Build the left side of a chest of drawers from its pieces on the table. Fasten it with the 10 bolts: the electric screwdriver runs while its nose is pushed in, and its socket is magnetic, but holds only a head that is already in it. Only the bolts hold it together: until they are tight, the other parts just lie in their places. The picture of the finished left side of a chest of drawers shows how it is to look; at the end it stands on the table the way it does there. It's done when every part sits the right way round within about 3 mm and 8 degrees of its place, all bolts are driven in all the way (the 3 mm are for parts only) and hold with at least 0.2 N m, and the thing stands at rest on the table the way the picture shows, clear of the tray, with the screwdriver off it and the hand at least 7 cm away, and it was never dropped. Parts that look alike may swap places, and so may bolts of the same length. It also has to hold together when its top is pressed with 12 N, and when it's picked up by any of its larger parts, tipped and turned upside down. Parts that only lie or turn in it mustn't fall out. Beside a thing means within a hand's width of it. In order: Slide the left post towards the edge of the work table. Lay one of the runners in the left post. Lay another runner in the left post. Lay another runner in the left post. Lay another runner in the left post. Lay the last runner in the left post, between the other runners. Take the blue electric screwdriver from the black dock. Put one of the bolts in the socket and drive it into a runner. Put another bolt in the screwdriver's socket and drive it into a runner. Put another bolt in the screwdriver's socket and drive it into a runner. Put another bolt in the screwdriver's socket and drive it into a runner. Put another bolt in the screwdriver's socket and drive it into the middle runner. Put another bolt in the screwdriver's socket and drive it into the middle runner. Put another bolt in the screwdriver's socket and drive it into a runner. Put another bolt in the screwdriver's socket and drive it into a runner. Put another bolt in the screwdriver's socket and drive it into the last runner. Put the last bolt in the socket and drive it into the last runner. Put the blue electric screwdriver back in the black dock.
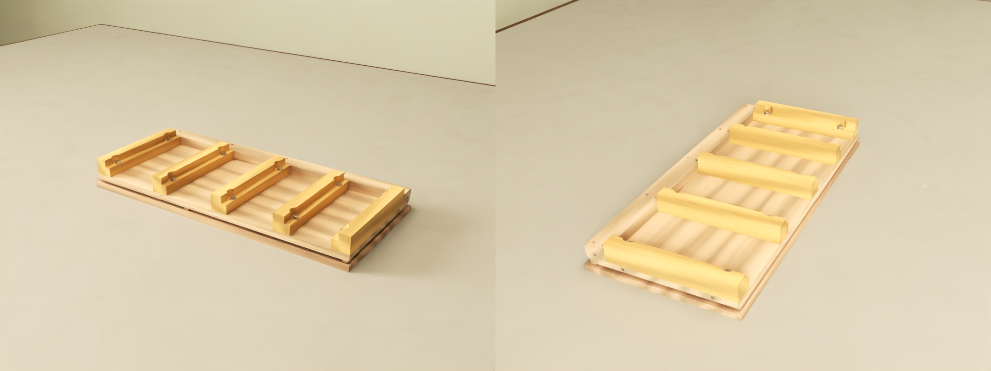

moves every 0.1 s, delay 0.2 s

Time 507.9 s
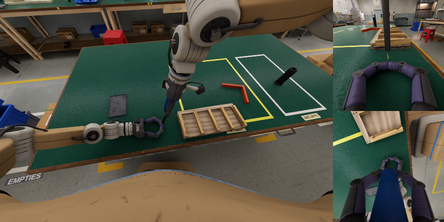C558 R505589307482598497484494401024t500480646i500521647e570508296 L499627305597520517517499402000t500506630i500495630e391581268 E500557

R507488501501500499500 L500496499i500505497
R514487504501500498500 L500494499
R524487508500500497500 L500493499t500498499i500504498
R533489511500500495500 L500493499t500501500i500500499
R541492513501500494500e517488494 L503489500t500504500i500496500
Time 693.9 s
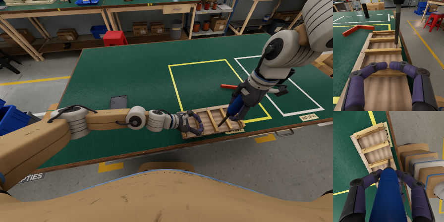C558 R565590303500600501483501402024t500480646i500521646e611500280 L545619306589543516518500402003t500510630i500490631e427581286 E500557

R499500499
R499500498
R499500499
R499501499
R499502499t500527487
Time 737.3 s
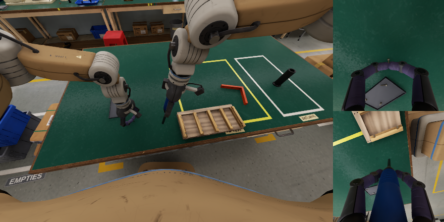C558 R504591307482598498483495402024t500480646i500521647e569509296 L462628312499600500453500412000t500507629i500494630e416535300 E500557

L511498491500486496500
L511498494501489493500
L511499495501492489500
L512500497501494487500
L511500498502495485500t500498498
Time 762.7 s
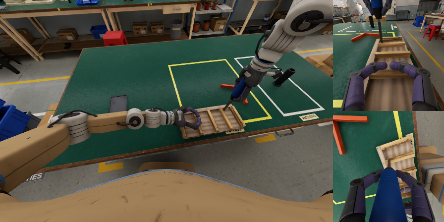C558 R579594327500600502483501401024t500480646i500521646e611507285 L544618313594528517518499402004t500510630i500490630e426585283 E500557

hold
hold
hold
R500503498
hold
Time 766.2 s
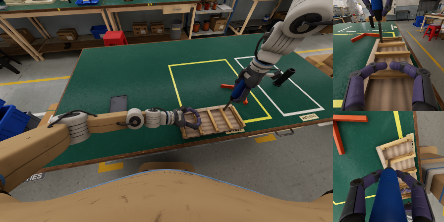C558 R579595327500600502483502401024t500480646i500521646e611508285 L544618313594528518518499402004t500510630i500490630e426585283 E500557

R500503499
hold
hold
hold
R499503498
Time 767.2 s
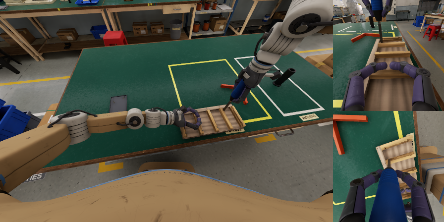C558 R579596327500600502483502402024t500480646i500521646e611508285 L544618313594528517518499402004t500510630i500490630e426585283 E500557

hold
hold
hold
hold
hold
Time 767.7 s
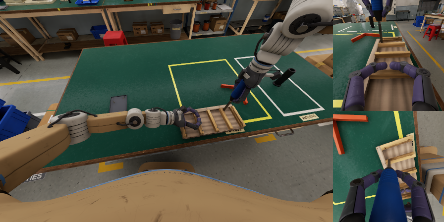C558 R579596327500600502483502401024t500480646i500521646e611508285 L544618313594528518518499402004t500510630i500490630e426585283 E500557

hold
Re509540510
hold
hold
hold
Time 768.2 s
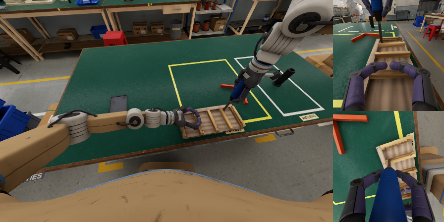C558 R579596327500600502483502402024t500480646i500521646e613517287 L544618313594529517518499402004t500510630i500490630e426585284 E500557

hold
hold
hold
hold
hold
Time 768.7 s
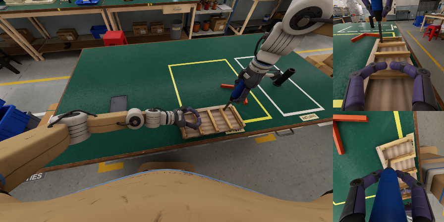C558 R579596327500600502483502401024t500480646i500521646e614517287 L544618313594528518518499402004t500510630i500490630e426585283 E500557

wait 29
R501503499499500501500 L499498499
R505503499499500504500 L497496499
R509503500499500508500e512502492 L490493500500500501500e491492504
R514503501498500512500e515500489 L481492501500501503500
R517504502497500515500 L471492504500502505500
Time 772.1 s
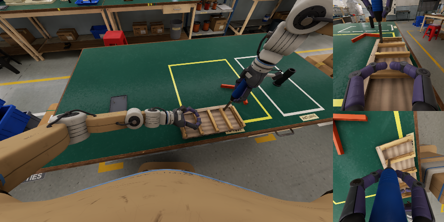C558 R581596328494600500483499401024t500480646i500521646e616518285 L542617313594529518519499402004t500510630i500490630e424584284 E500557

R518505502497500515500e514506490 L461493506499502507500
R517505501497500514500 L453493508499502508500
R515505501498500513500 L448494510499503509500
R511503500499500510500 L447495511498504510500
R506498499500500505500 L447494510498504511500e469468503
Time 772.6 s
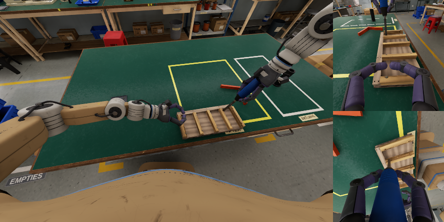C558 R589598329466594495485489402024t500480646i500521646e623521280 L521615317590542514515501401004t500510630i500490630e406573286 E500557

R502495499500500501500 L446493508499505512500
R499492499e496494502 L445494507499507516500
R497487499 L446495506499509521500
R496484498501500497500e494486501 L446496503500512526500
R496484498501500496500 L446497502502516530500
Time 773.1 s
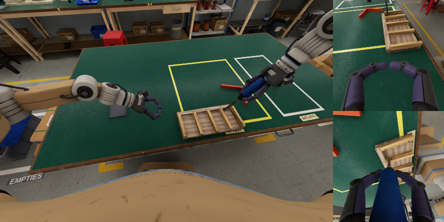C558 R591595329462592494485488402024t500480646i500521647e624520279 L492613321576565505505502400004t500510630i500490630e393555287 E500557

R497486498 L446496502504519534500e522449519
R496488498500500499500 L447496501506520535500
R493487497 L450497500508523535500
R486486494500500499500 L455500500510528531500t500501500i500499500
R477486492 L463502502510535524500e528471509
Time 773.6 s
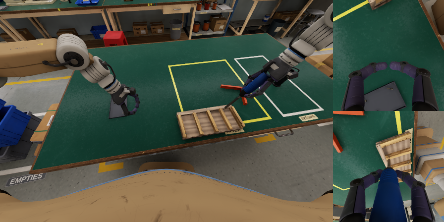C558 R588589329465594495485489402024t500480646i500521647e623515278 L462614322527596495469504405004t500510630i500490630e400532294 E500557

R470489491500500498500 L472506504507541516500t500502500i500498500
R465493490500500498500 L481508507505547509500e518488504
R463496489500500498500e490500506 L488510508502550504500t500502500i500498500
R462494489500500498500 L492508509501553502500
R463492489 L494507507500552500500
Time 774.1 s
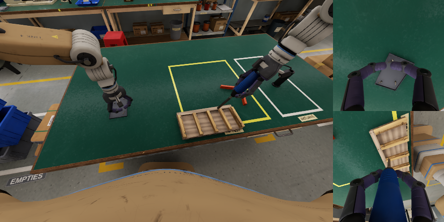C558 R573585324469595495484490402024t500480646i500521647e620512279 L448618325500600500410500457008t500513630i500488630e409522296 E500557

R463495488500500499500 L494508506500553500500
R463495488501500498500 L495506505501551500500
R463495488500500498500 L496504504501544500500e503503501
R463495488500500498500e476494513 L497503503501535500500e501508502
R464495489 L498502501500524500500
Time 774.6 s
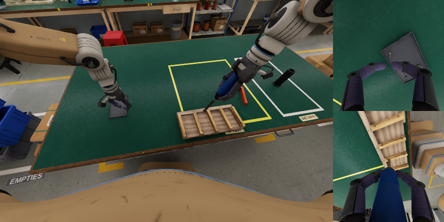C558 R553583319473596496483492402024t500480646i500521647e612510284 L445622328500600500412500548009t500513630i500487631e412522297 E500557

R463495490501499499500 L499500500500514500500
R463498490500500498500 L499500499500506500500
R464497490500500498500
R465495490500500498500
R464494490501500498500
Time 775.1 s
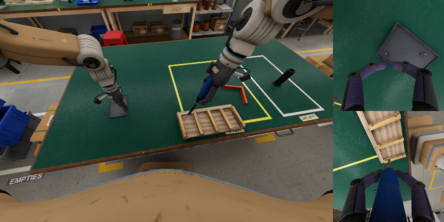C558 R533582314477597496483492402024t500480646i500521647e598507291 L444623329500600500427500568009t500513630i500487631e412523297 E500557

R465495490e466493505
R464496489501500499500
R464497489500500498500
R467499490
R474503492501500499500
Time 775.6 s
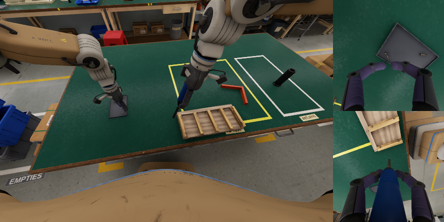C558 R514581309481598497483494402024t500480646i500521647e579504294 L444623329500600500426500568009t500513630i500487631e412523297 E500557

R482508494
R490513496500500500500
R497515498
R501514499
R502511498
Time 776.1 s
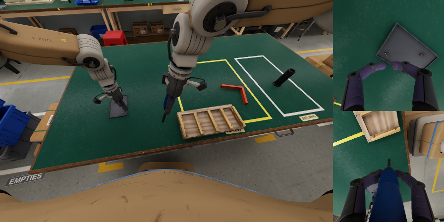C558 R504587307482598497483494402024t500480646i500521647e570507296 L445623329500600500426500568009t500513630i500487631e412523297 E500557

R501507498 L501498498
R501503498
R501500499
hold
hold
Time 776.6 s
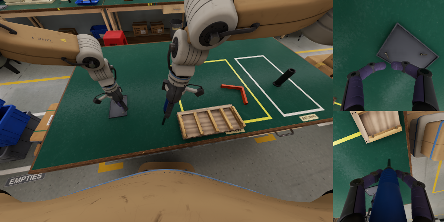C558 R505591306482598497483494402024t500480646i500521647e570510297 L445623329500600500426500568009t500513630i500487631e412523297 E500557

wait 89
L501500498500498499500
L501503498499494498500
L500507497497489496500
L499511496496485493500
L499513496496485493500
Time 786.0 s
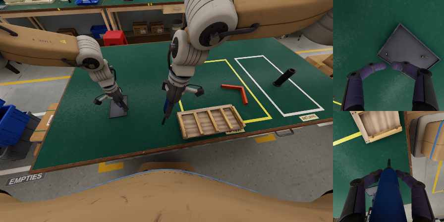C558 R505591306482598497483494402024t500480646i500521647e570510297 L445625328504600498421504561009t500513630i500487631e410525297 E500557

L499512496496488495500
L500508497498493497500
L501504498
L501501498
hold
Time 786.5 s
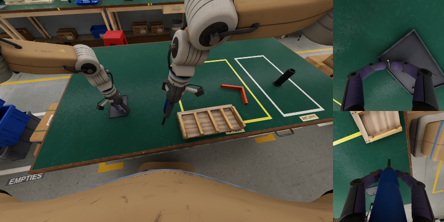C558 R505591306482598497483494402024t500480646i500521647e570510297 L445631327513599494412514545009t500513630i500487631e406531296 E500557

L500499499
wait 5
L501499499
L501500499
L501501498
L501502498t500498500i500502500
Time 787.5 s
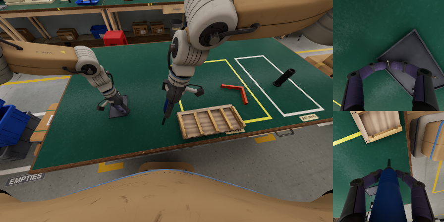C558 R505591306482598497483494402024t500480646i500521647e570510297 L445631327513599494412514545009t500513630i500487630e406532296 E500557

L500503498i500502500
L500502499t500497499i500505498
hold
Lt500498500i500504499
hold
L501498499t500499501i500502500
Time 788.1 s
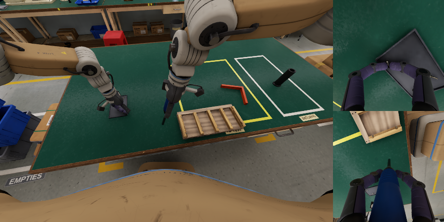C558 R505591306482598497483494402024t500480646i500521647e570510297 L444632327512599494412514545001t500509627i500492628e407532296 E500557

Lt500499501i500502500
Lt500498500
Li500503499
Lt500498500
hold
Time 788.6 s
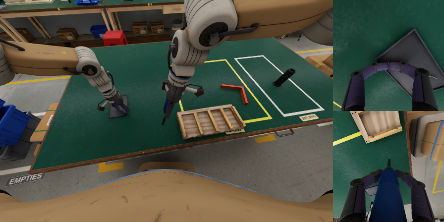C558 R505591306482598497483494402024t500480646i500521647e570510297 L444632327512599494412514545000t500508628i500493629e407532296 E500557

hold
hold
L501500498
hold
L501501498
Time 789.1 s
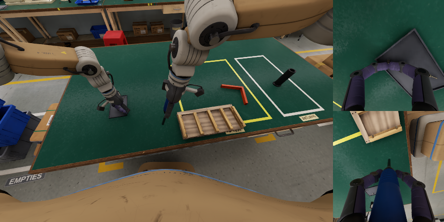C558 R505591306482598497483494402024t500480646i500521647e570510297 L444632327512599494412514545000t500508628i500493629e407532296 E500557

hold
Lt500498500
L501501498
hold
Li500504498
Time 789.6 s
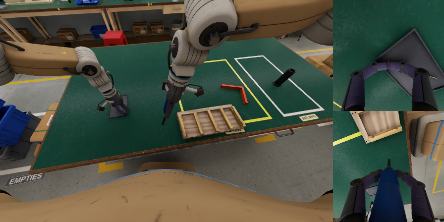C558 R505591306482598497483494402024t500480646i500521647e570510297 L444632327512599494412514545000t500507628i500493629e406532296 E500557

hold
L501501498e500510500
hold
hold
hold
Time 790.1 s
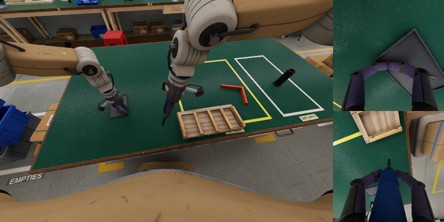C558 R505592307482598497483494402024t500480646i500521647e569511297 L444633327513599494412514545000t500507628i500493629e406535296 E500557

hold
hold
L500501498500499500500t500499500
L500500498500495500500
L499499498500491501500
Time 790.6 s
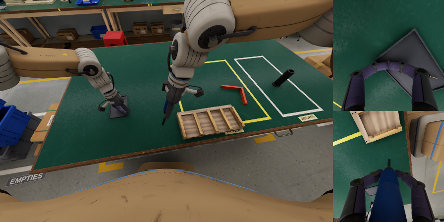C558 R505593307482598497483494402024t500480646i500521647e569511297 L444633328513599495412514545000t500507628i500492629e406535296 E500557

L499499498500487501500i500505498
L499498498500484501500
L498498497500483501500
L499498498500483500500t500498500
L499498498500483501500
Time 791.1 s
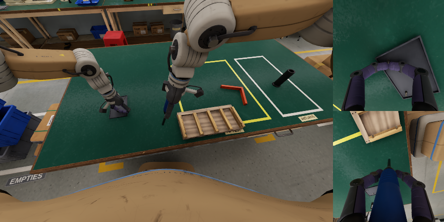C558 R505592307482598497483494402024t500480646i500521647e570511297 L444633327512599497403512522000t500507629i500493629e403537295 E500557

L499498498500483502500
L499499498500483502500t500498499
L500499499500483502500
L499499499500483502500
L499499498500484502500
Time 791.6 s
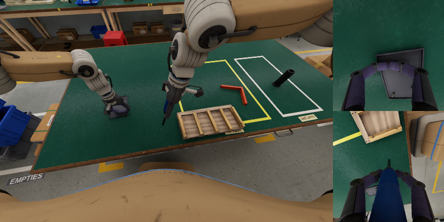C558 R505592307482598497483494402024t500480646i500521647e570511297 L443633327510600501401510490000t500507629i500493630e401538294 E500557

L500499498500487502500
L500499498500491501500
L500499499t500499500i500502499
Lt500501500i500499500
Lt500503500i500497500
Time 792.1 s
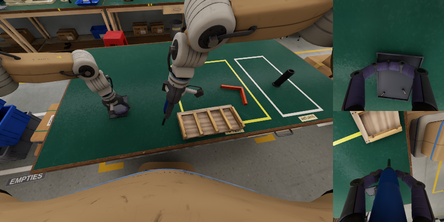C558 R505593307482598497483494402024t500480646i500521647e570511297 L443633327507600502405507470000t500507629i500493630e401539294 E500557

Lt500505500i500495500
hold
hold
hold
hold
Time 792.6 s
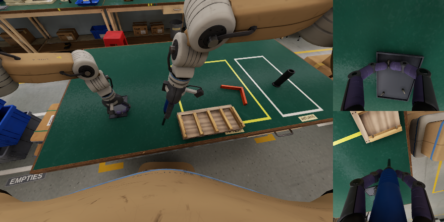C558 R505593307482598497483494402024t500480646i500521647e570511297 L443633327507600502405507470007t500512629i500488630e401539294 E500557

Lt500501501
L500499500
L500499501500499501500t500502501
hold
hold
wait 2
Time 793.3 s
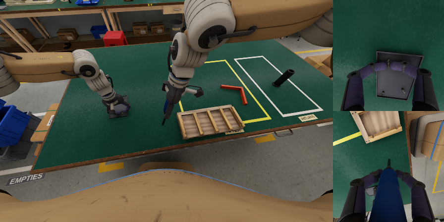C558 R505593307482598497483494402024t500480646i500521647e570511297 L442633328506600502405507469008t500512629i500488630e402539295 E500557

hold
Lt500501501
hold
L501500498
hold
L501501499
L501502499
Lt500499501i500503499
Lt500498500i500505498
hold
Lt500498501
Lt500499501i500502499
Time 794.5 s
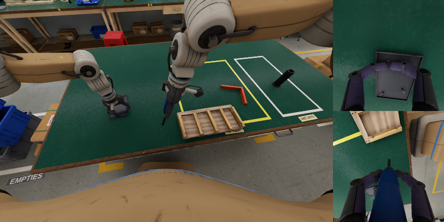C558 R505593307482598497483494402024t500480646i500521647e570511297 L442634328506600502405506469001t500510627i500492628e402540295 E500557

Lt500499501i500502500
hold
Lt500499501i500502500
hold
hold
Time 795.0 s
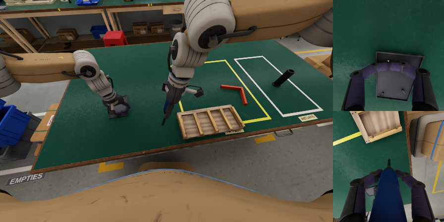C558 R505593307482598497483494402024t500480646i500521647e570511297 L442634328506600502405507469000t500508627i500493628e402540295 E500557

Lt500499501i500503499
hold
Le497521497
hold
L500501498500500500500t500498501
L500500498
L500498498
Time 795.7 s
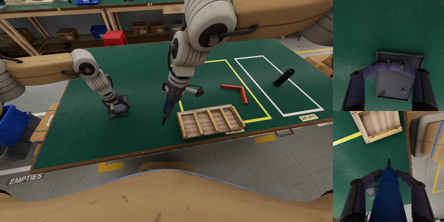C558 R505591306482598497483494402024t500480646i500521647e570510297 L443632328506600503405507469000t500508628i500493629e401543294 E500557

L501496498t500499500i500504498
L501494499i500505498e502494501
L502491499500500502500t500498499
L502489499498500505500e516488508
L501492499498500506500t500497499
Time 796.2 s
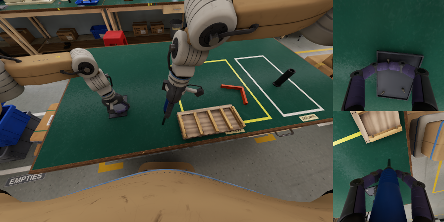C558 R505592306482598497483494402024t500480646i500521647e570510297 L442631328506600503405507469000t500508629i500494629e402542294 E500557

L501495500
hold
hold
hold
hold
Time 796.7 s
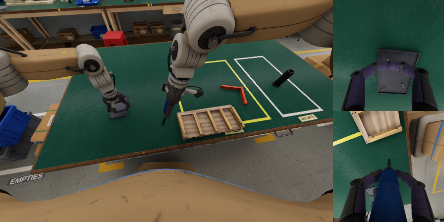C558 R505593307482598497483494402024t500480646i500521647e569511297 L443630328500600501405500469000t500507629i500493630e405540296 E500557

hold
hold
Lt500497498
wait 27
L501498498500499500500
R501497499 L503498497500497500500i500504498e504497502
R501497500 L506498494500494500500
